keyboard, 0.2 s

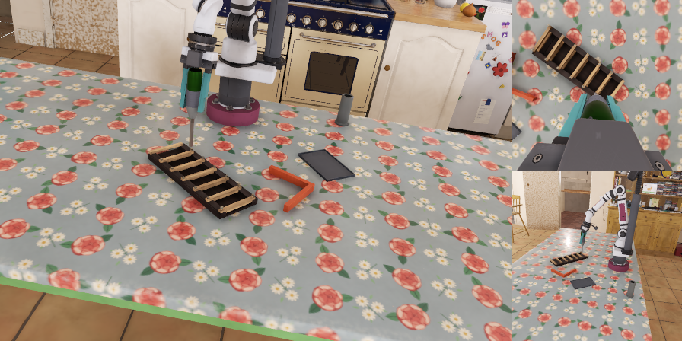R -102 483 1091, -7 97 -22, -95 0 30, 37. Camera 644, 6 51 86, 99 -12 0

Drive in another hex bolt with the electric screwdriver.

> d2 f3 w4 x37
